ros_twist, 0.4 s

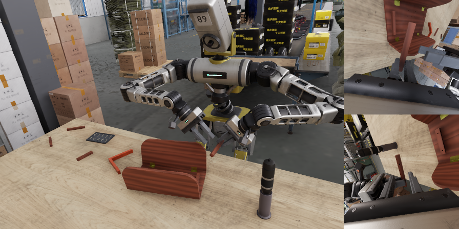R 390 73 966, 2 71 -70, -1 -70 -71, 36. L 351 118 936, -2 -71 -71, -2 -71 71, 13. Base. Camera 1119 385 1462, -76 -49 -43, -50 86 -10

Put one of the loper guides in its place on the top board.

right_twist: {linear: {x: 0.000, y: 0.055, z: -0.053}, angular: {x: 0.00, y: 0.00, z: 0.00}}
right_gripper: {position: 0.036}
left_twist: {linear: {x: 0.000, y: 0.000, z: 0.000}, angular: {x: 0.00, y: 0.00, z: 0.00}}
left_gripper: {position: 0.000}
cmd_vel: {linear: {x: 0.000, y: 0.000}, angular: {z: 0.000}}
